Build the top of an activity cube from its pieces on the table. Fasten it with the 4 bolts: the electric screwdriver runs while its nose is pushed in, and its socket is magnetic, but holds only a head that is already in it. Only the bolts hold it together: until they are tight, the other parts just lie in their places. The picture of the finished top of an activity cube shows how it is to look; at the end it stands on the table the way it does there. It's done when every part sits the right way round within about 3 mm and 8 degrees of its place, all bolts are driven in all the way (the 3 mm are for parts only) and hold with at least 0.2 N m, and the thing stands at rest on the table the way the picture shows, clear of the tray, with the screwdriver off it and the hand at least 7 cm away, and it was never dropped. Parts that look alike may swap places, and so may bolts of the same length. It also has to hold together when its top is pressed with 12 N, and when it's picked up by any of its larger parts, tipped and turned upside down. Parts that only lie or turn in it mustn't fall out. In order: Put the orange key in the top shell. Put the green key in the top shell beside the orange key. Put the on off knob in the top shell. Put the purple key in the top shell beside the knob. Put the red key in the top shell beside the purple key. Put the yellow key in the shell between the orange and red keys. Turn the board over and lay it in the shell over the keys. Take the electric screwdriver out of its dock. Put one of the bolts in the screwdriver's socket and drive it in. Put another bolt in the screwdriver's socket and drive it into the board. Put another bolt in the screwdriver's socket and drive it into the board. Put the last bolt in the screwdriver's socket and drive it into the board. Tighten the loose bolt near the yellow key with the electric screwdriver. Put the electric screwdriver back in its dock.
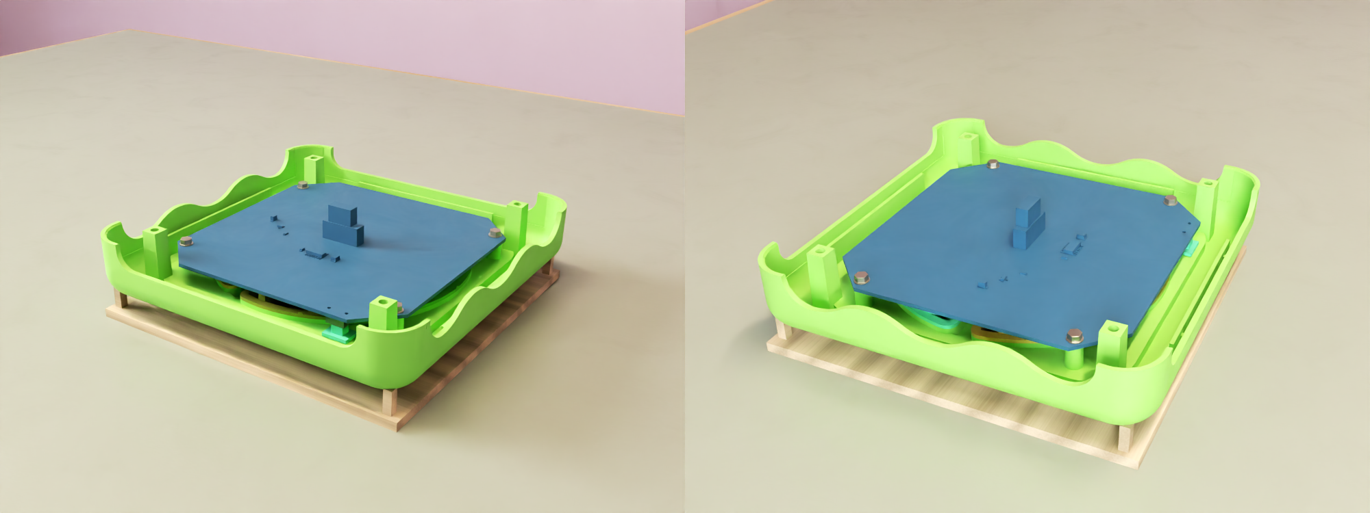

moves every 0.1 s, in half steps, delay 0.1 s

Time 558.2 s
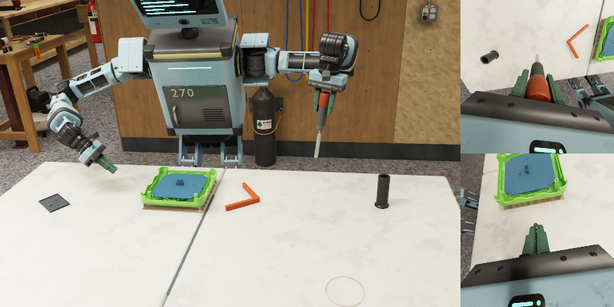C526 R382693633572569488484499401003e319639711 L566635597487599501415489551035e598613662

R518472497500500498500 L392496523504492510500
R510484500 L394494523504492510500
L394490519504494510500
L392494519503494508500
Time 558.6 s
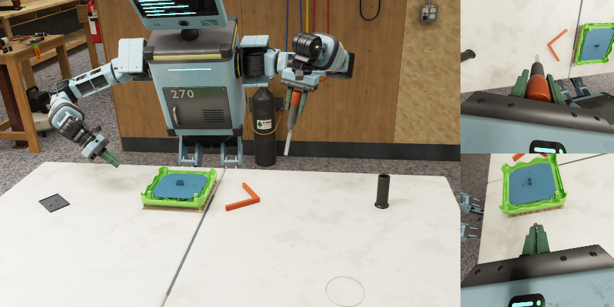C526 R386688632572568488484499401003e318638710 L544634602481598502413482546035e596613658

L392494521503492508500
L394494523504492510500e471494458
L394494521504492510500
L394496519504492510500
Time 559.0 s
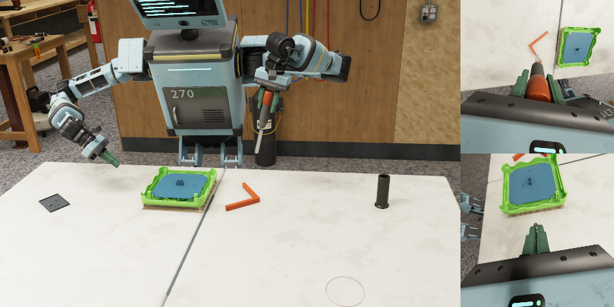C526 R386688632572568488484499401003e318638710 L521633606476597503412477540035e590613648

L394498519504492510500
L396498518504492510500
L396498520503494508500e448494450
L396498522503494508500
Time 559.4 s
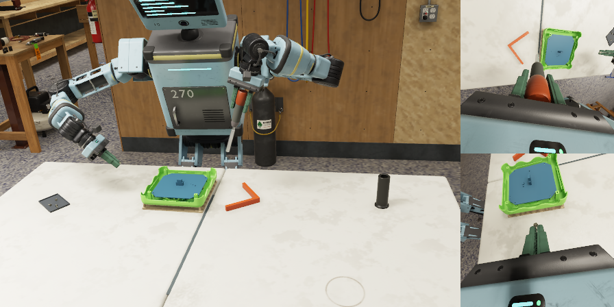C526 R386688632572568488484499401003e318638710 L498633610470595504411470534035e581613637

L394496523504492510500
L394498521504492510500
L396500518503494508500
L396502518503494508500e427492459
